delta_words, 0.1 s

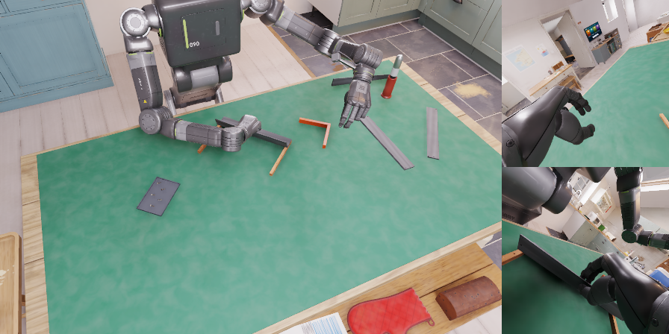R 1 1010 1037, 20 90 39, 34 -44 83, 0, tips 16 42 122, 23 57 125, 6 57 124, -10 43 56, -22 42 51. L 310 822 895, -24 93 -27, 13 31 94, 25, tips 15 -27 124, 24 -67 125, 6 -67 125, -10 -40 66, -21 -39 60. Base. Camera 1826, 0 76 65, 100 -1 0

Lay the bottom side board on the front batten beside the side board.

R left 2 down 8 away 1 tipaway 1 ccw 1 tipright 1t501513495i498493497m500494497r500500500l501499500 L tipaway 0 open 1t500500500i500499500r500500500l500500500
